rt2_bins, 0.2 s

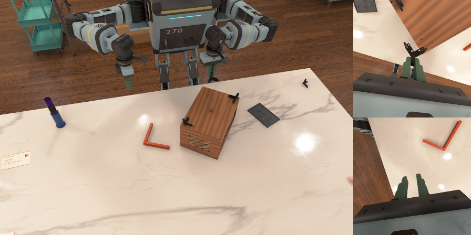R 476 -347 246, 2 -5 -100, 99 15 2, 23. L 476 56 237, -1 0 -100, 13 -99 0, 10. Base. Camera 1421 -304 1082, -63 13 -76, 20 98 -1

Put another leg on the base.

0 110 125 127 134 128 128 201 138 109 121 126 128 132 240 128 128 128
